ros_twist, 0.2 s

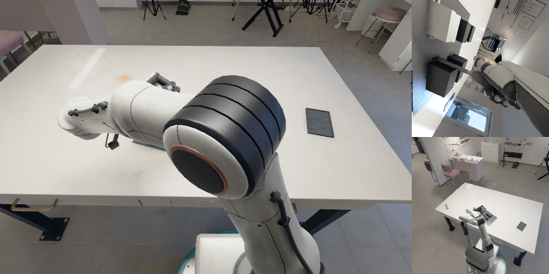R 495 208 166, 2 -97 -26, 100 2 0, 0, tips 93 135 113, 30 46 98, 7 46 82, -16 47 79, -41 59 64. Base. Head 0 50. Camera 18 158 592, 64 0 -77, 0 -100 0

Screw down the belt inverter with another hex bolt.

twist: {linear: {x: -0.003, y: -0.006, z: -0.005}, angular: {x: 0.00, y: 0.00, z: 0.00}}
gripper: {position: 0.000}
thumb: {thumb_x: 0.000, thumb_y: 0.000, thumb_z: 0.000}
index: {index_x: 0.000, index_y: 0.000, index_z: 0.000}
middle: {middle_x: 0.000, middle_y: 0.000, middle_z: 0.000}
ring: {ring_x: 0.000, ring_y: 0.000, ring_z: 0.000}
little: {little_x: 0.000, little_y: 0.000, little_z: 0.000}
cmd_vel: {linear: {x: 0.000, y: 0.000}, angular: {z: 0.00}}
head: {pan: 0.00, tilt: 0.00}
